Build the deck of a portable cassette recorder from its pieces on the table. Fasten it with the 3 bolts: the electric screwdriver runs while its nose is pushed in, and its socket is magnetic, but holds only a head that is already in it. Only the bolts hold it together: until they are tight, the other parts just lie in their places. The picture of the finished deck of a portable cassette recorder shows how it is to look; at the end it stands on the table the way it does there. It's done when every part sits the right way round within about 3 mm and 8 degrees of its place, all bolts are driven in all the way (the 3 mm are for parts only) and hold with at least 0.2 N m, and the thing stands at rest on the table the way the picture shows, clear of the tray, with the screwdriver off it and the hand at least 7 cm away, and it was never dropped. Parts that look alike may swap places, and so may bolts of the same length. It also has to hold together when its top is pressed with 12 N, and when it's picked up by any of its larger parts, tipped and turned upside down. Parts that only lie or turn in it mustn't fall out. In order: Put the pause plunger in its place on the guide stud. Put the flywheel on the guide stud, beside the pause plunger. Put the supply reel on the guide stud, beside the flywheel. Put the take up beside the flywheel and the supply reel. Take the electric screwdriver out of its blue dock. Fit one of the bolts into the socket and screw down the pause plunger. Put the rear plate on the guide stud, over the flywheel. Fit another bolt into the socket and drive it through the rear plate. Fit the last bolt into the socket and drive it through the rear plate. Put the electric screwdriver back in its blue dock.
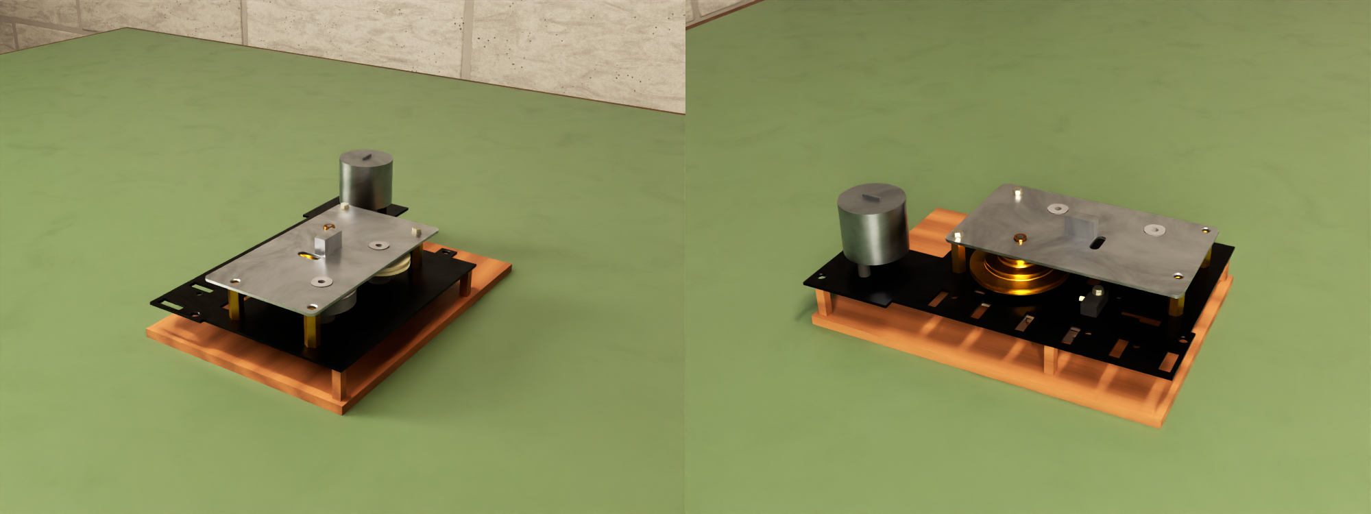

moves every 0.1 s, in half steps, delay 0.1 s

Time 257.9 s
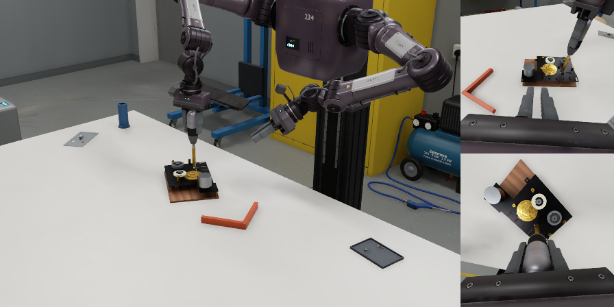C523 R470666684500600500413500549034e464565752 L516664663418556491488500599012e630599621

R500498506
hold
R500498506
R503498503
hold
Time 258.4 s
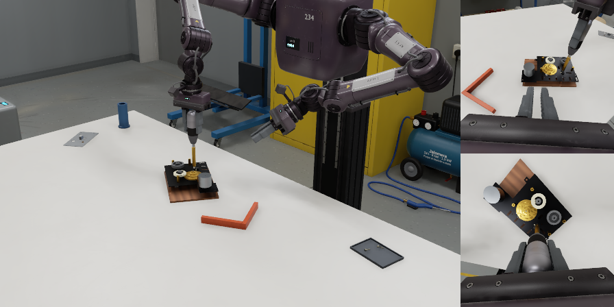C523 R470666685500600500413500549034e464565753 L516664663418556491488500599012e630599621

R501496497
hold
R501498502
R500498506
R500498504
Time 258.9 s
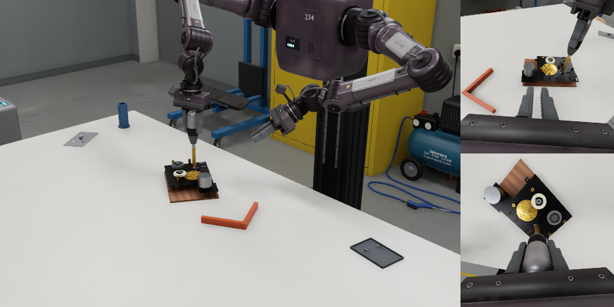C523 R470666685500600500413500549034e464565752 L516664663418556491488500599012e630599621

R501498502
hold
hold
hold
hold
hold
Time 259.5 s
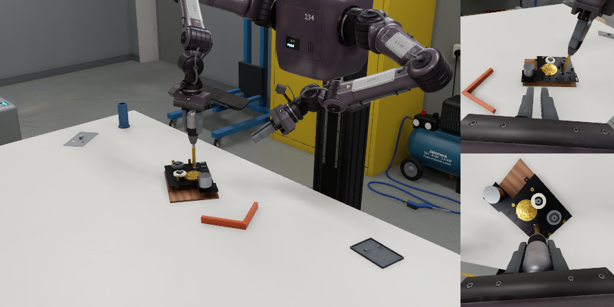C523 R470666685500600500413500549034e464565752 L516664663418556491488500599012e630599621

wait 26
R501502502
R501508502
R501514502 L501500502
R501512502
R501510502
R501510502
R501512502
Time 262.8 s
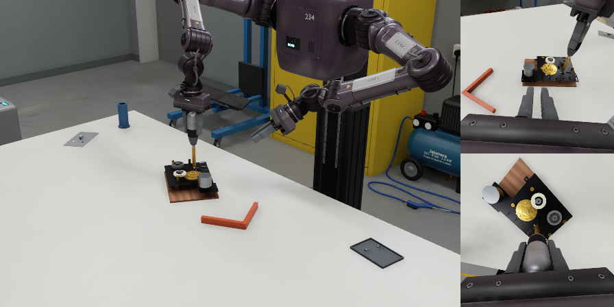C523 R470668685500600500413500549034e464565751 L516664663418556491488500599012e629599621

hold
hold
hold
hold
R501512504
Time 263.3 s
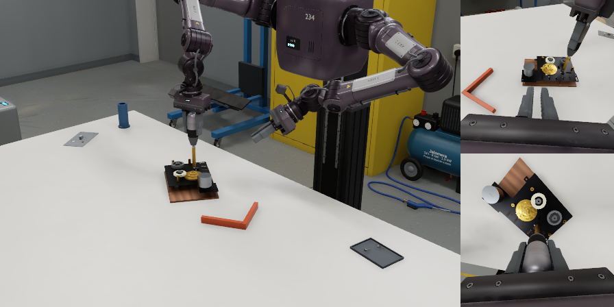C523 R470668685500600500413500549034e464566751 L516664663418556491488500599012e629599621

hold
hold
R501512502
hold
hold
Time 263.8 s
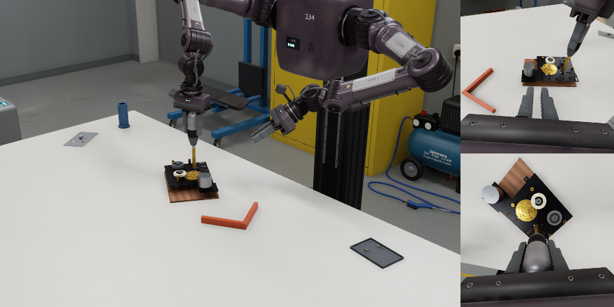C523 R470668685500600500413499549034e464566751 L516664663418556491488500599012e629599621

hold
hold
hold
hold
hold
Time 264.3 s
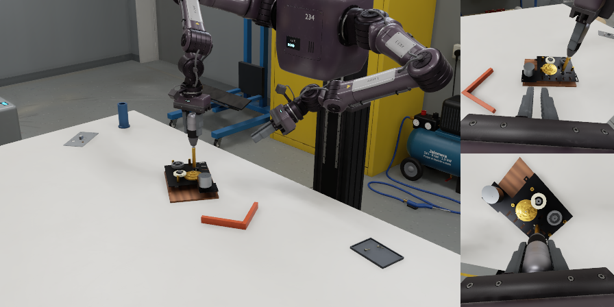C523 R470668685500600500413499549034e464566751 L516664663418556491488500599012e629599621

R501512502
hold
hold
hold
hold
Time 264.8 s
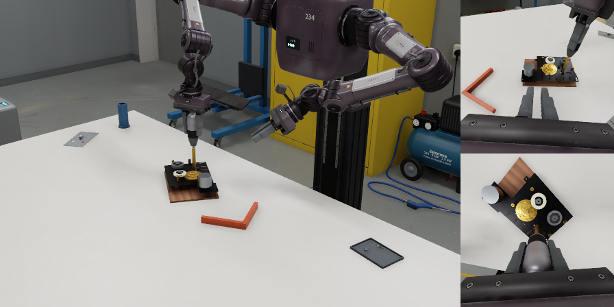C523 R470668685500600501413499549034e464566751 L516664663418556491488500599012e629599621

hold
hold
hold
hold
hold
